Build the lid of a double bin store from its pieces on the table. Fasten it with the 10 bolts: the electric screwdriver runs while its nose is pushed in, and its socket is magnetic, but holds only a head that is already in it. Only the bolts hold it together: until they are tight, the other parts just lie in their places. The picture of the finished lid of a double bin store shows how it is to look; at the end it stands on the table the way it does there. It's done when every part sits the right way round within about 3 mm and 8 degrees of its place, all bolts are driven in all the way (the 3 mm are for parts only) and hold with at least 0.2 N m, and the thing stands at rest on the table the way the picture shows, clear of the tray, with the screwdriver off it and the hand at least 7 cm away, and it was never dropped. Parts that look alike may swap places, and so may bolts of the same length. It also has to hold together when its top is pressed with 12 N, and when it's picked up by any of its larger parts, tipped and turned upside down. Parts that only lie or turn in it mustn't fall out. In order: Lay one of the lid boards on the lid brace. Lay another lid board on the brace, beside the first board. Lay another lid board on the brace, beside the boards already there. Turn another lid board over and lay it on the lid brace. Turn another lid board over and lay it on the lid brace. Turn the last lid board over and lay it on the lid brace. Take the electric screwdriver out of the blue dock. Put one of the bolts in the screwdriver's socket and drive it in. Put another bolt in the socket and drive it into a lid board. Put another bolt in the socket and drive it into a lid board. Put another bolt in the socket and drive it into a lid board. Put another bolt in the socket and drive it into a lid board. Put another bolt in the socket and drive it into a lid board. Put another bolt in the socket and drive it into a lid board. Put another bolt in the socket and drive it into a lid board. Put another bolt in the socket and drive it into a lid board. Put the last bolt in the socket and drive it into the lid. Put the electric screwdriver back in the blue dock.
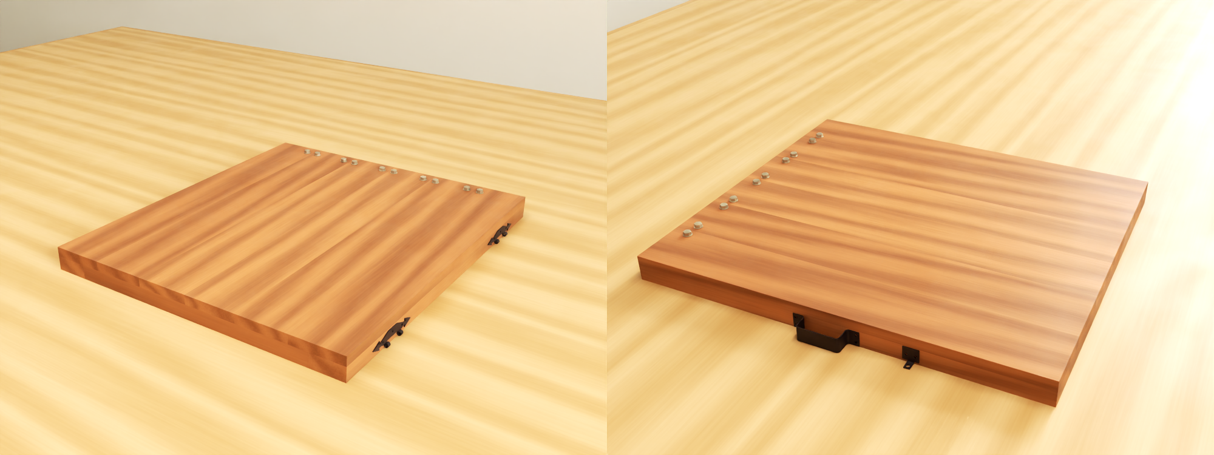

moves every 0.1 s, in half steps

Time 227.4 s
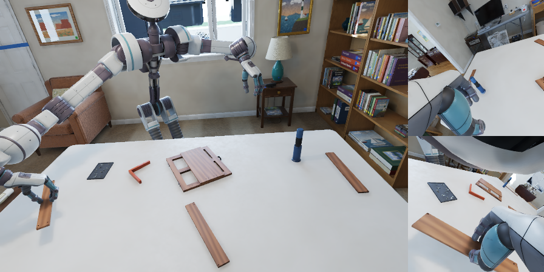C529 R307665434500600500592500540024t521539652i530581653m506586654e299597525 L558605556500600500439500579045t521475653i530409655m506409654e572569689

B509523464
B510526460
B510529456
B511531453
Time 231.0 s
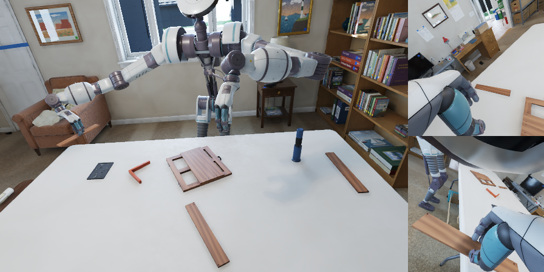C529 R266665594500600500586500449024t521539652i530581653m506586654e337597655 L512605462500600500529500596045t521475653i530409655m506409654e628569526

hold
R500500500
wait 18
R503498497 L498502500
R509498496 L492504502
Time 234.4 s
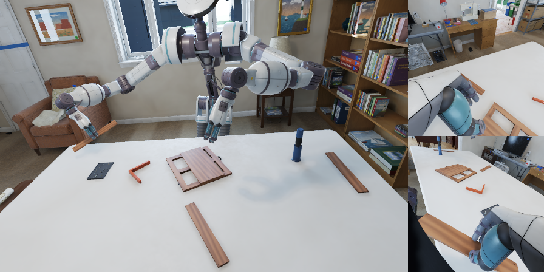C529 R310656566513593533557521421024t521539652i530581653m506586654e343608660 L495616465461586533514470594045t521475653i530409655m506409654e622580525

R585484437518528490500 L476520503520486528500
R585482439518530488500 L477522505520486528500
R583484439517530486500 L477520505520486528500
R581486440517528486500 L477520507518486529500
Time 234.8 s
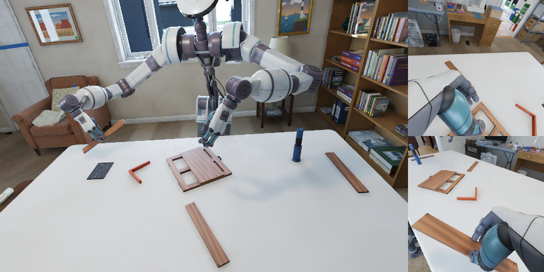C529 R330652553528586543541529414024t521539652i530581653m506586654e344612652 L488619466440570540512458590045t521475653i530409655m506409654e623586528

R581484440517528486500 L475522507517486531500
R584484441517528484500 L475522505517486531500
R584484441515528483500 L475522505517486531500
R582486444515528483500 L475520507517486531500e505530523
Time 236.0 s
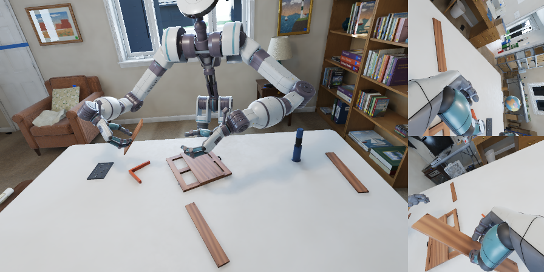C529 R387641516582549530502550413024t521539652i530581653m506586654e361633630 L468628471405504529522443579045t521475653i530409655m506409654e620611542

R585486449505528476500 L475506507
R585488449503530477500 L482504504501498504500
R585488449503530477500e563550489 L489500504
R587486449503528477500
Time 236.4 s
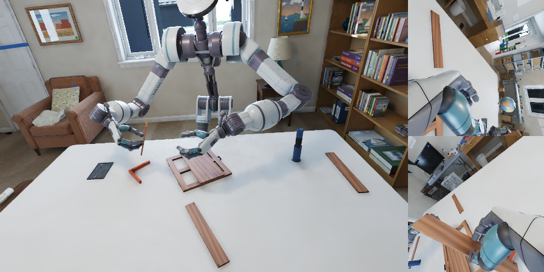C529 R406637503593533513493554416024t521539652i530581653m506586654e373643627 L464629472404499528523443579045t521475653i530409655m506409654e618614542

R587486449501528477500 L500500500
R587488447499530478500
R587490449497530476500
R587488449497530476500
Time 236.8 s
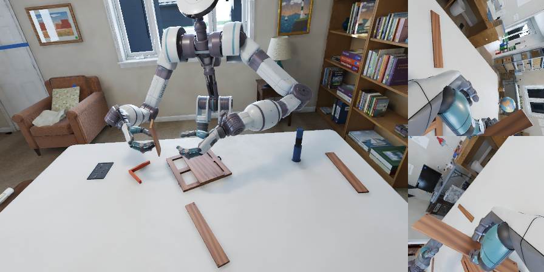C529 R425634491598516493485556419024t521539652i530581653m506586654e389652624 L464629472404499528523443579045t521475653i530409655m506409654e618614542

R586488451497526478500e592542489
R582488454496522482500
R571492458497518486500
R554492466498514490500
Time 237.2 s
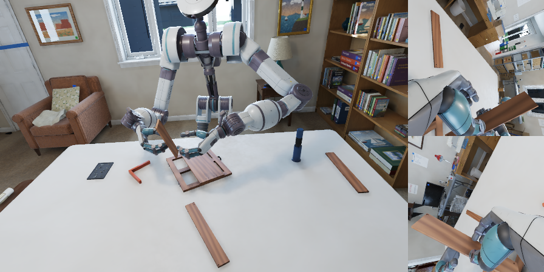C529 R442630480597502477479557421024t521539652i530581653m506586654e406659621 L464629472404499528523443579045t521475653i530409655m506409654e618614542

R536494478499510494500
R520496488
R511498494
hold
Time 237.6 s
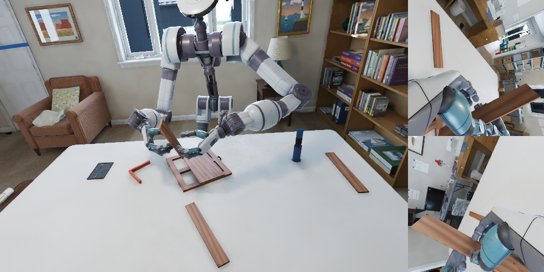C529 R448629477596500472478557421024t521539652i530581653m506586654e411661619 L464629472404499528523443579045t521475653i530409655m506409654e618614542

hold
hold
hold
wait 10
L493500504500500498500
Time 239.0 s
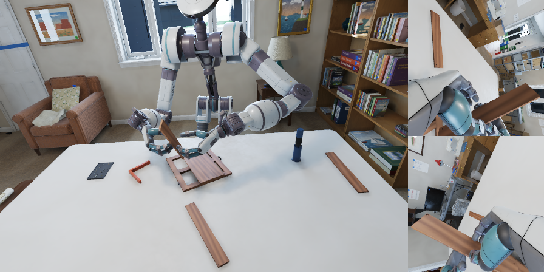C529 R448629477596500472477557421024t521539652i530581653m506586654e411661619 L464629472404500528523443579045t521475653i530409655m506409654e618614542

L483500508499500496500
L479500508
L479502507500498498500t500498500i500501500
L483502506500498498500t500496500i500504500m500503500
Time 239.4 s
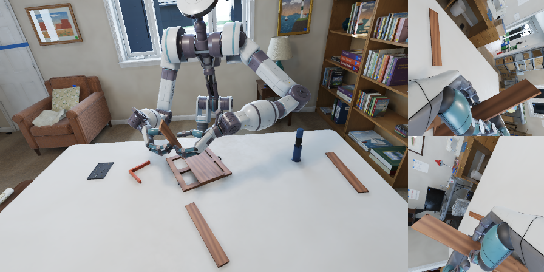C529 R448629477596500472477557421024t521539652i530581653m506586654e411661619 L459629474404502527521443579044t521474653i530410655m506409654e616615540

L487500505t501494499i500503500m500501500
L491500504t501487497i500507498m500504499
Lt502481496i500511498m500506499
Lt501490498i500507499m500504499
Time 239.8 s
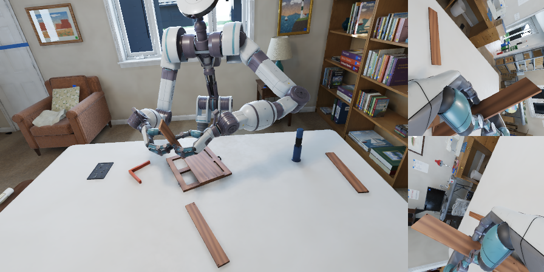C529 R448629477596500472477557421024t521539652i530581653m506586654e411661619 L458630474404502527521443579026t522462651i530419653m506413654e614616540

Lt500499500i500501500m500501500
Lt500499500
R502500500 Lt500498500m500501500
Lt500497499i500501500
Lt500496499m500502500
Lt500495499i500502500
Lm500503499
Lt500493498i500503499
Li500504499
Lt501492498
Lt501491497i500505499m500504499
Lt501490497
Lt501489497i500506499
Lt501488496i500507498m500505498
Lt501487496
Lt501486496i500508498
Lt501485495m500506498
Lt501484495i500509497
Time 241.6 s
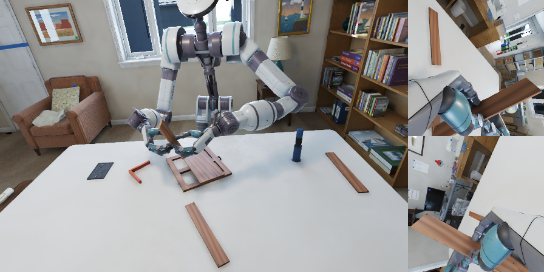C529 R448629477596500472477557421024t521539652i530580653m506586654e411661619 L458630474404502527521443579025t522461652i530419653m506413654e614616540

Lt502483495
Lt502482494i500510497m500507498
Rt503521493i499487496m500491497
Rt502509497i499495499m500496499 Lt502481494i500511497
Rt501493501i500506501m500503500 Lt502480493
Rt501486501i500510501m500505500 Lt502479492i500512496m500508497
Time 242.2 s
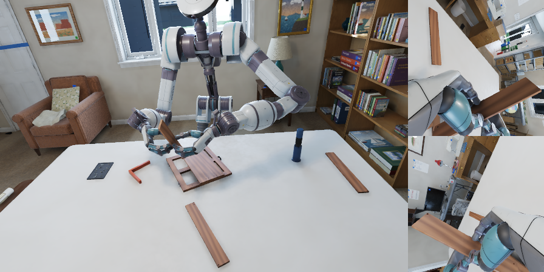C529 R448629477596500472477557421027t521537652i530582653m506587654e411661619 L458630474404502527521443579025t522461652i530419653m506413654e614616540

Rt500484501i500512501m500506500 Lt502478492i499513496
Rt500486501i500509501m500503500 Li499514496m500509497
Rt500496500i500502500 Lt502477491
Rt500501500i500499500 Lt502476491i500515495
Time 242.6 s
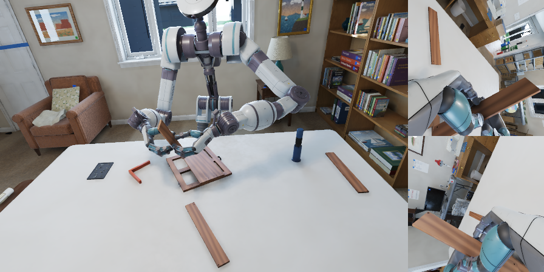C529 R448629477596500472477557421049t521522653i530592654m506591654e411661619 L458630474404502527521443579025t523461652i529419654m506413654e614616540

hold
hold
R498500500
R496500501
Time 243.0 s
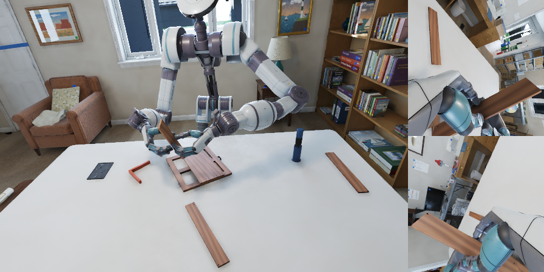C529 R448629477596500472477557421047t521524653i530591654m506591654e411661619 L458630474404502527521443579025t522461652i530419654m506413654e614616540

R487500505
R475500507
R470500511
R471500510
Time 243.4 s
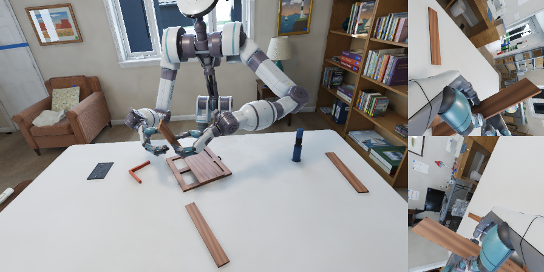C529 R442629478596500472477557421046t521524653i530591654m506591654e409660621 L458630474404502527521443579025t522461652i530419654m506413654e614616540

R481500506
hold
hold
R500500500
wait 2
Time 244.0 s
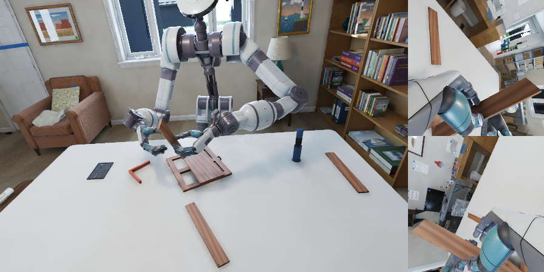C529 R441629479596500472478557421046t521524653i530591654m506591654e407660621 L458630474404502527521443579025t522461652i530419654m506413654e614616540

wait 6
R498500502 L502500498
R495502505 L507500496
R488504511500500502500 L515500493500502498500
R483504516501498506500 L524500489499504496500
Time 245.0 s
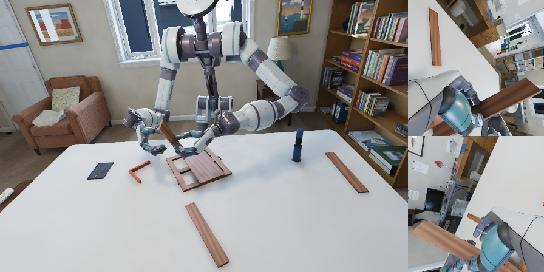C529 R440630480596500472477557421046t521524653i530591654m506591654e406660623 L459630473404503528521443579025t522461652i530419654m506413654e615615540

R478504521502494512500 L533500483496508493500
R475506526504492518500 L543502479495512487500
R471506527507490525500 L546500476492518483500
R473506526508488529500 L546502474492522479500
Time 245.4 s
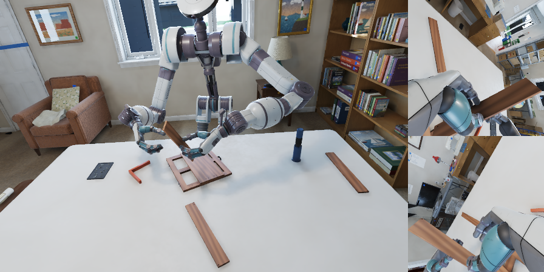C529 R434632486596514477474557422046t521524653i530591654m506591654e397656625 L468630470407512536523443579025t522461652i530419654m506413654e619609538

R472504524507486533500e441472494 L546502474491522477500e505464476
R474506524505486534500 L546502474489524478500
R476504523505486534500 L546504476487524478500
R477504525505486536500 L544506476487524476500
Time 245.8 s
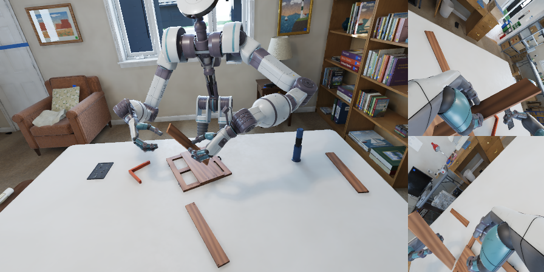C529 R428634491592538488468553421046t521524653i530591654m506591654e385650624 L478632465418530549528446579025t522461652i530419654m506413654e619603534

R477504525504486536500 L543508479485524477500
R476502523503486534500 L539512483485524479500
R477506525503486534500 L535518491484524481500
R476504523501486535500 L526522497484524481500
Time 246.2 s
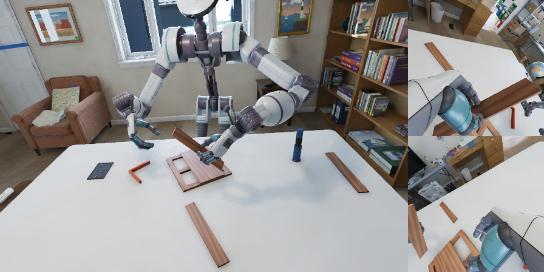C529 R423636497579561497463545419046t521524653i530591654m506591654e374643623 L488636462434547558534450580025t522461652i530419654m506413654e618599530

R479504525501486535500 L515524505482524481500
R479504525499486535500 L503528516480524482500
R477504525497486535500 L491528524480522482500
R479506527499486535500 L480526531480522484500e484492483
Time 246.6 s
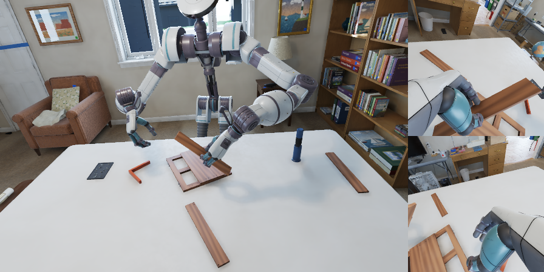C529 R417638503561579504460534415046t521524653i530591654m506591654e365636624 L490642465452564560541456580025t522461652i530419654m506413654e616597528

R479506527497486533500 L472522531481524486500
R479506525497486533500 L466520532479524486500
R481510526495486534500 L464522534479524486500
R481506526493486534500 L463520536477524487500
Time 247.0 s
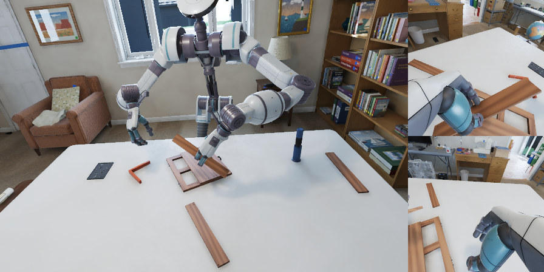C529 R412640509538592506462522410046t521524653i530591654m506591654e359630627 L484648472470577556551463578025t522461652i530419654m506413654e611597524

R479508527493488534500 L463520536477522488500
R479508527493488534500 L461520537478522490500
R480510529494488530500 L460522535476524491500
R478510531493488526500 L462522535476524491500
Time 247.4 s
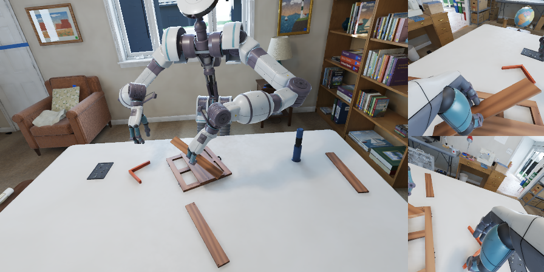C529 R406642515513599503467508406046t521524653i530591654m506591654e353625633 L476653479486588545562472574025t522461652i530419653m506413654e606599521

R478512529494490522500 L463522536476524493500
R479510527495494515500 L463524536476524495500
R482508522498496509500 L464528534474522495500e480510494
R486506513 L466528534475522497500
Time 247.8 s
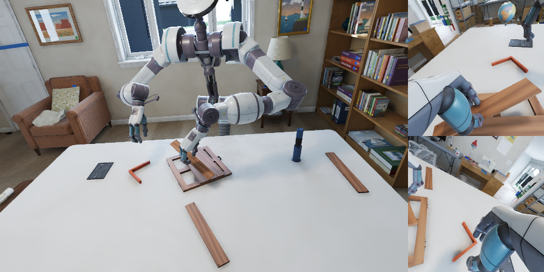C529 R401644520501600500472500404046t521524653i530591654m506591654e349620641 L468659486497595530573482566025t522461652i530419653m506413654e600602519

R491504508500500502500 L468530531475524499500
R497502503 L470536533475524499500
L472538531477522499500
R500500500 L477540525480518500500
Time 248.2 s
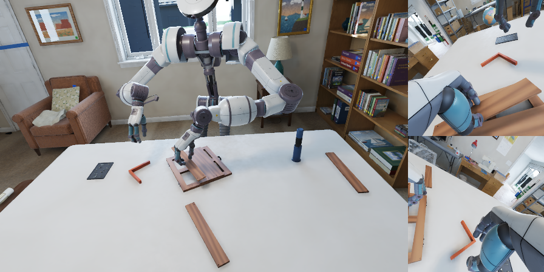C529 R400645521500600500472500404046t521524653i530591654m506591654e349619642 L462667492502599512583492555025t522461652i530419653m506413654e596606520

L480538521484514501500
L487536515488510501500
L492528510494506501500
L495520505
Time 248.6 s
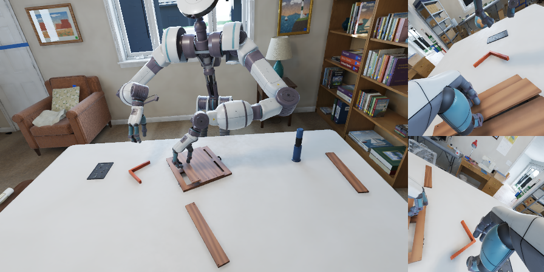C529 R400645521500600500472500404046t521524653i530591654m506591654e349619642 L459674495502600503588497548025t522461652i530419653m506413654e594611522

L498512500498502500500
hold
L500500500500500500500
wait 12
L498502500
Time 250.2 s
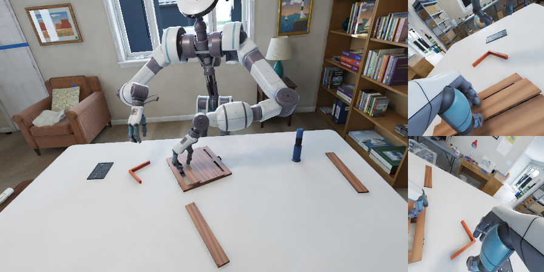C529 R400645521500600500472500404046t521524653i530591654m506591654e349619642 L458676495502600502588497548025t522461652i530419653m506413654e594612522

L496504499500500502500
L498508498
L500510498
L500510500
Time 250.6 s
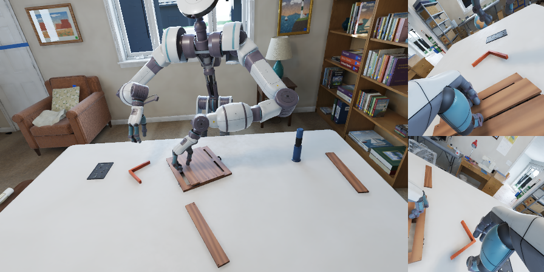C529 R400645521500600500472500404046t521524653i530591654m506591654e349619642 L458677495501600502588498548025t522461652i530419653m506413654e594612523

L500508500
L500506500t502480493i499513496m500508497
L500504500t501491498i500505499m500505499
Lt500505501i500497501m500501501
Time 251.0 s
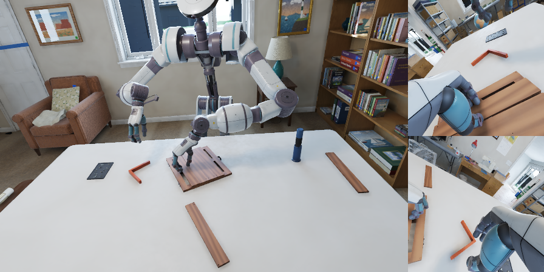C529 R400645521500600500472500404046t521524653i530591654m506591654e349619642 L458679495501600502588498548025t522461652i530419654m506413654e594613523

Lt499510502i500494501m500499501
Lt499512501i500493501
Lt499507501
Lt500504500i500499500
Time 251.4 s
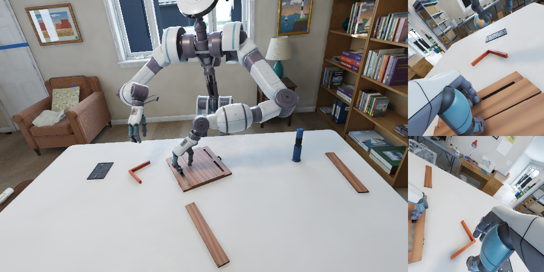C529 R400645521500600500472500404046t521524653i530591654m506591654e349619642 L458679495501600502588498548038t521471653i530413655m506413655e594613523

Lt500501500
Lt500504500i500498500m500497500
Lt500505500i500496500m500496500
Lt500505500
Lt500502500
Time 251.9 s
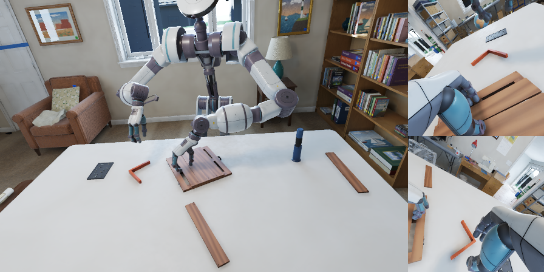C529 R400645521500600500472500404046t521524653i530591654m506591654e349619642 L458679495501600502588498548047t521476653i530409655m506409655e594613523

L498500500501504496500t501500500
L495500503502514489500t500499500e481480476
L493500504502516489500t500499500
L500500502
